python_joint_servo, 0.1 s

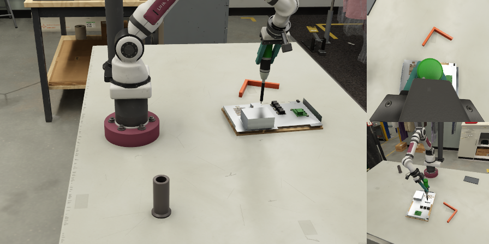R joints 0 34 87 11 77 -132, 437 120 949, -4 50 -86, 100 7 -1, 33. Camera 1 -1324 1496, 11 88 -47, 99 -11 2
arm.servo_j([0.002, 0.597, 1.527, 0.199, 1.343, -2.303])
arm.gripper.move(0.033)

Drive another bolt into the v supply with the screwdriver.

arm.servo_j([0.002, 0.620, 1.510, 0.210, 1.328, -2.302])
arm.gripper.move(0.024)
